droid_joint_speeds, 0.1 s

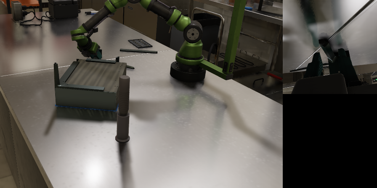R joints 40 58 15 75 -83 98 -69, 319 -359 22, -60 -41 -69, 57 -83 0, 32. Camera 977 1098 604, -49 -75 -44, -85 52 5

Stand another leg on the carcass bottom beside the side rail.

[0.07, 0.04, 0.09, -0.02, -0.09, 0.03, 0.00, 0.66]
